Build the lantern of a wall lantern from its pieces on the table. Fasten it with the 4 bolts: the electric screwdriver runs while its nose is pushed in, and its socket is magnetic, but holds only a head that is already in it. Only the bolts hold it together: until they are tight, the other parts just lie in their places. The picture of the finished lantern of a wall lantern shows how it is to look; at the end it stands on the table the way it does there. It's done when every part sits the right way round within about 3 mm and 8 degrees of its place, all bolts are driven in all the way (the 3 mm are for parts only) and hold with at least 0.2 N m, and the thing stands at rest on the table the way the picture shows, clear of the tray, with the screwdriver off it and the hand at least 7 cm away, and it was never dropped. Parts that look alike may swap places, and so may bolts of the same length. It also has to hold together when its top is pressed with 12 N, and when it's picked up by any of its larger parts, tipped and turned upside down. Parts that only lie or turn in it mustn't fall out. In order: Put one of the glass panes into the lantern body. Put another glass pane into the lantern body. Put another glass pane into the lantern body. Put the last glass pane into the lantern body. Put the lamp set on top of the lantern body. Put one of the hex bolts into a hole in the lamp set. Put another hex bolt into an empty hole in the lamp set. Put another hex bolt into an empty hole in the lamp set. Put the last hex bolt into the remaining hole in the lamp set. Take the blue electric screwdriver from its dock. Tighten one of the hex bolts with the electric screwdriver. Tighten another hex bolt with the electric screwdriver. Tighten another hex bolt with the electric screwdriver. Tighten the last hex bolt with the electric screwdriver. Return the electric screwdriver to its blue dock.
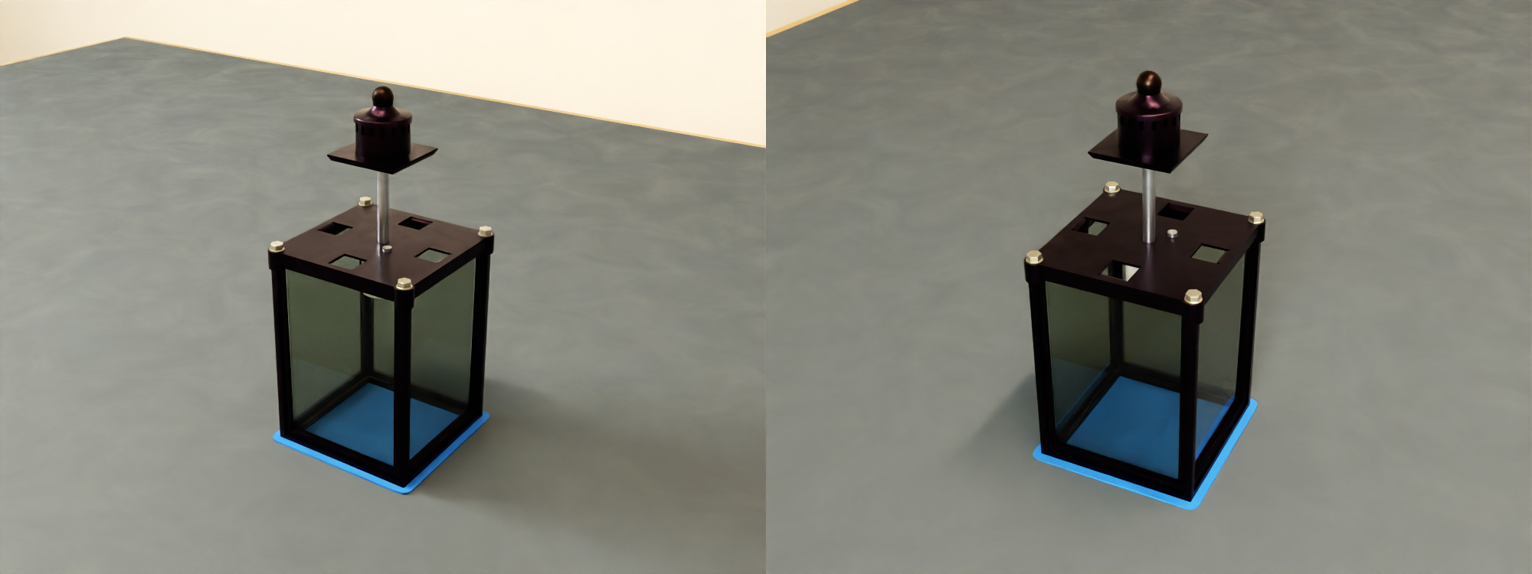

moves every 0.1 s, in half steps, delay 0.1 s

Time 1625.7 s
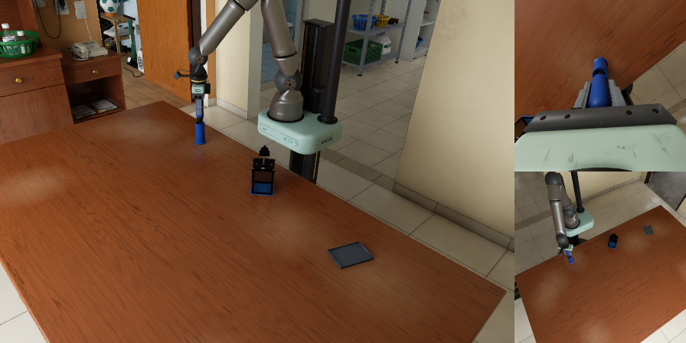C532 R454675648499600499497501600031e515554666

R500510500
R500510500
R500508500
R500508500
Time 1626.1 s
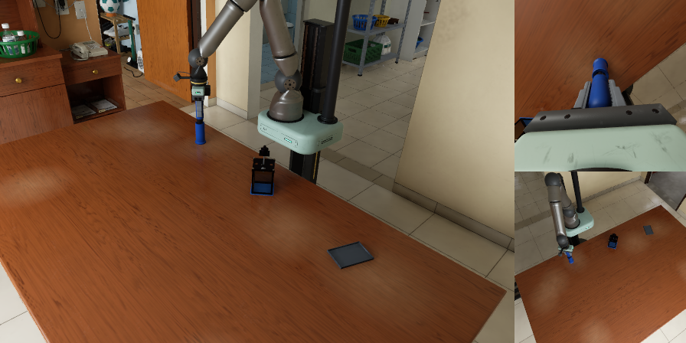C532 R454678648499600499497501600031e513555666

R500510500
R500510500
R500510500
R502512498
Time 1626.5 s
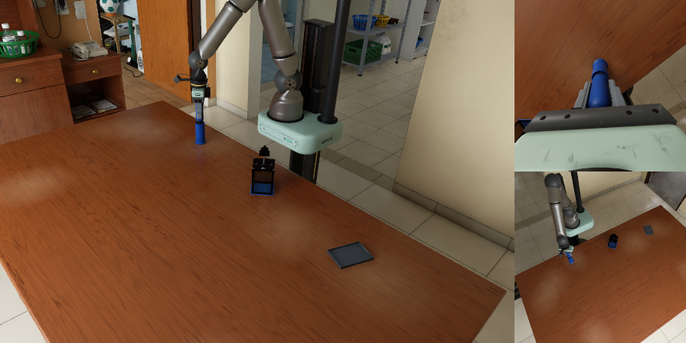C532 R454679648499600499497501600031e512555666

R500498500
hold
hold
hold
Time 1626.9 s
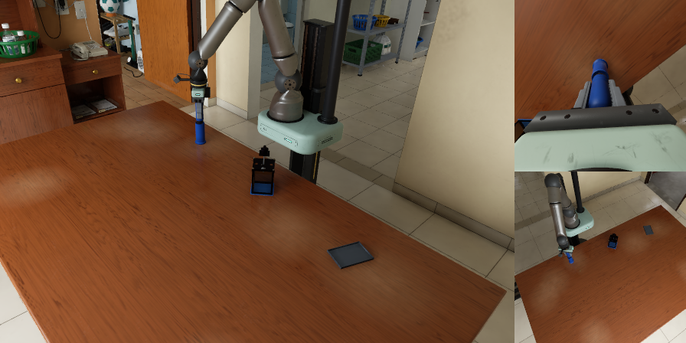C532 R454679648499600499497501600031e512555666

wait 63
R500500500500500500521
hold
hold
hold
R500498500
R500482500
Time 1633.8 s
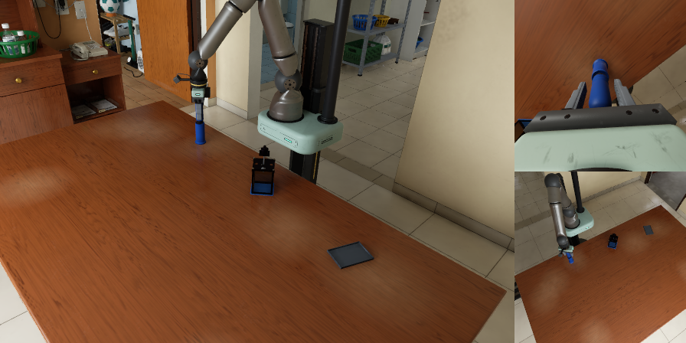C532 R453679648499600499497501600052e512555666

R500460500
R500438500
R502422500
R502416498
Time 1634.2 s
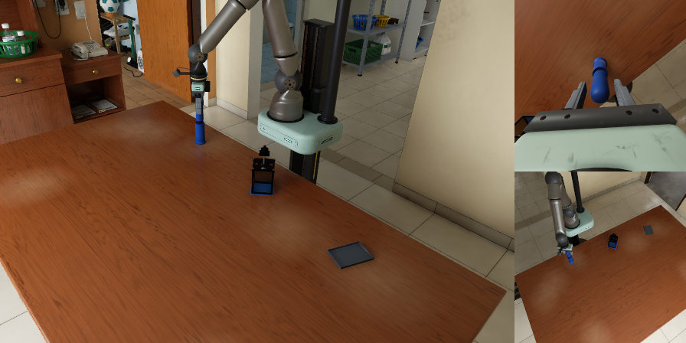C532 R454666648499600499497501600052e522552666

R503420496
R500436498
R500454500
R500476500
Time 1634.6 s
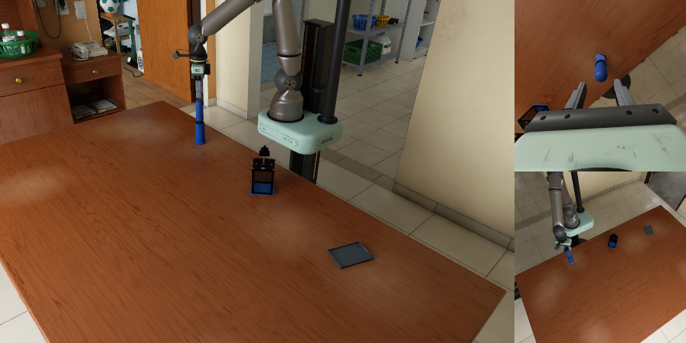C532 R454652647499600499497501600052e531550667

hold
hold
hold
hold
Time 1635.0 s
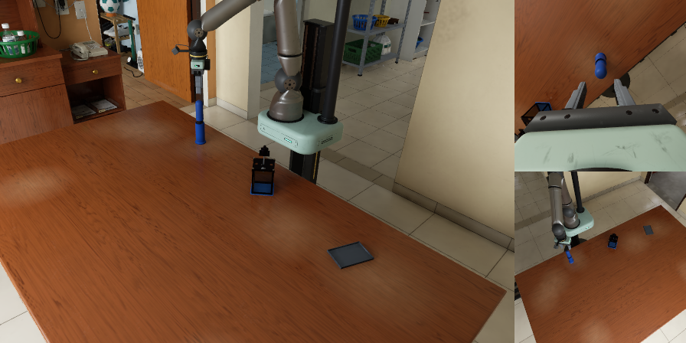C532 R454651647499600499497501600052e531550667

hold
hold
hold
hold
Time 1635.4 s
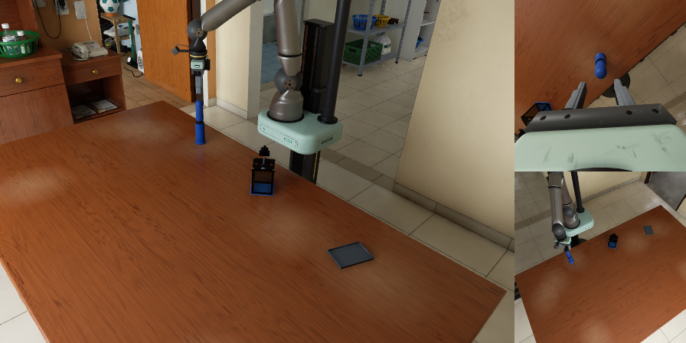C532 R454651647499600499497501600052e531550667

hold
hold
hold
hold
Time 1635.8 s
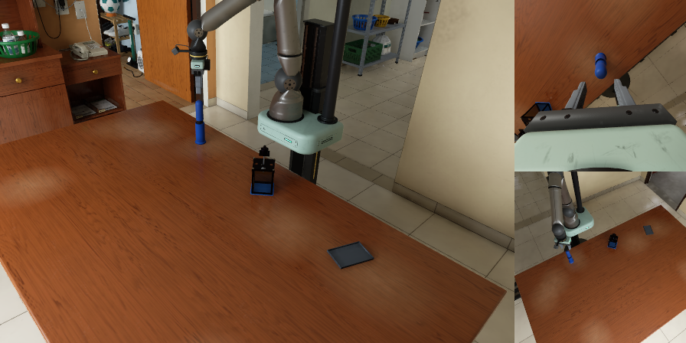C532 R454651647499600499497501600052e531550667

done
